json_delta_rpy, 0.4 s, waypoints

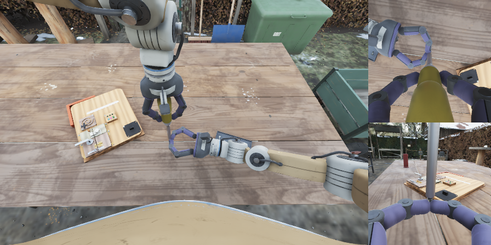R 340 54 99, 20 98 -1, 98 -20 0, 0, tips 0 -7 129, 0 7 130. L 339 48 240, -2 1 -100, -20 98 1, 22, tips 0 19 146, 0 -19 146. Base. Head 0 57. Camera 91 -1 595, 54 0 -84, 0 -100 0

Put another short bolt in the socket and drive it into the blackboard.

{"right": {"position": {"x": -0.1, "y": -0.7, "z": -0.1}, "grip": 0.01, "thumb": {"thumb_x": 0.0, "thumb_y": 4.7, "thumb_z": -2.8}, "index": {"index_x": 0.0, "index_y": -4.9, "index_z": -2.0}}, "left": {"position": {"x": -0.8, "y": -1.3, "z": -0.2}, "rotation": {"roll": 0.1, "pitch": 0.1, "yaw": 12.0}, "grip": 0.06, "thumb": {"thumb_x": 0.0, "thumb_y": -29.8, "thumb_z": -15.7}, "index": {"index_x": 0.0, "index_y": 43.0, "index_z": -28.0}}, "base": {"forward": -0.1, "left": -0.8, "turn_left": -0.1}, "head": {"pan": -0.6, "tilt": -0.1}}
